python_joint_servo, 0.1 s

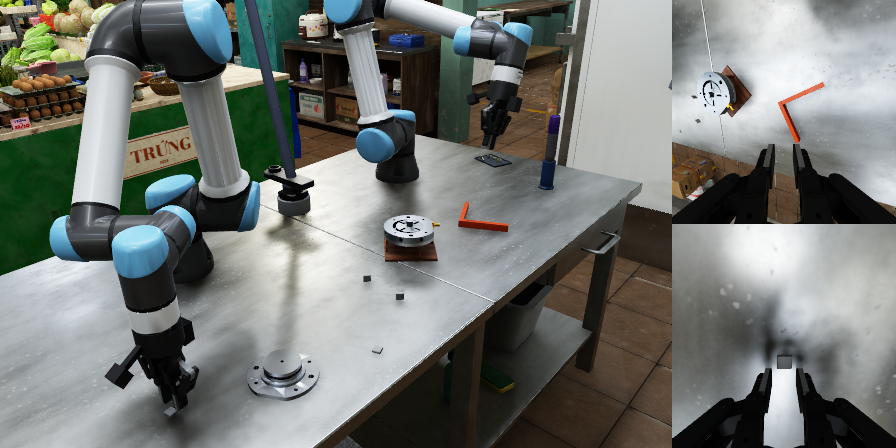R joints -48 16 122 139 90 -150, 478 -682 37, -1 0 -100, -98 -20 1, 27. L joints -16 -13 119 101 71 -17, 465 314 230, 0 -35 -94, 0 94 -35, 20. Camera 1184 -959 673, -65 62 -43, 70 71 -4
right.servo_j([-0.837, 0.283, 2.136, 2.419, 1.571, -2.614])
right.gripper.move(0.027)
left.servo_j([-0.283, -0.222, 2.083, 1.762, 1.234, -0.303])
left.gripper.move(0.020)

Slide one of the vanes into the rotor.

right.servo_j([-0.837, 0.288, 2.138, 2.425, 1.571, -2.613])
